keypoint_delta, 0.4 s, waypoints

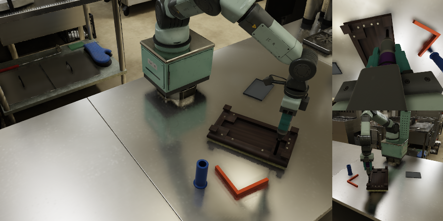R 390 693 745, 1 100 -1, -49 -1 -87, 33. Camera 882, 0 65 76, 100 0 0

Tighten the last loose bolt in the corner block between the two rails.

R500505499495500493505501510
